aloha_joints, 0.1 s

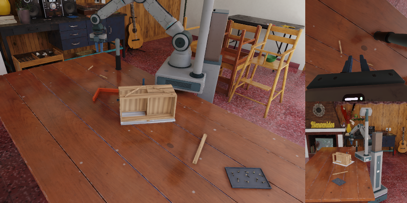R joints 4 44 9 81 -7 56 -89, 657 21 151, -1 0 -100, -99 -11 1, 22. Torso joints 505. Base. Camera -159 1408 679, 23 -82 -52, -95 -30 4
[0.063, 0.770, 0.156, 1.414, -0.130, 0.977, -1.557, 0.20, 0.505, 0.000, 0.000, 0.000]

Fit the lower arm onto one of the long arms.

[0.049, 0.920, 0.147, 1.246, -0.141, 0.986, -1.553, 0.20, 0.505, 0.000, 0.000, 0.000]
